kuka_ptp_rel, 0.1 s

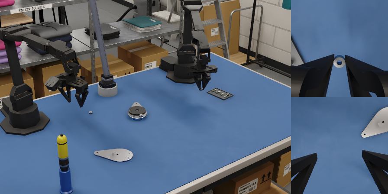R joints 18 -8 103 3 84 -87, 360 -360 204, 0 6 -100, 97 26 1, 66. L joints 26 -2 122 0 60 12, 340 336 76, 0 0 -100, -25 -97 0, 15. Camera 1790 -1032 1016, -73 52 -45, 58 82 1

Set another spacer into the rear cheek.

L: PTP_REL {A1 3.88, A2 0.18, A3 -0.65, A4 0.00, A5 0.20, A6 3.74}
L: GRIP(11.2)
